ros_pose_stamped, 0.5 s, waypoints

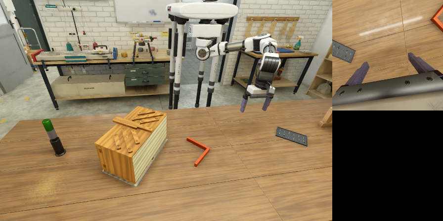R 789 82 947, 0 -1 -100, -1 -100 1, 110. Base. Camera 1420 -465 1380, -83 14 -54, 15 99 2
pose: {position: {x: 0.7891, y: 0.0823, z: 0.9473}, orientation: {x: 1.000, y: -0.004, z: 0.000, w: 0.005}}
gripper: {position: 0.1100}
base: {forward: 0.0000, left: 0.0000, turn_left: 0.000}

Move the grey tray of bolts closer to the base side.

pose: {position: {x: 0.8112, y: 0.2625, z: 0.8914}, orientation: {x: 0.959, y: 0.284, z: -0.001, w: 0.001}}
base: {forward: 0.0000, left: -0.0002, turn_left: 0.000}
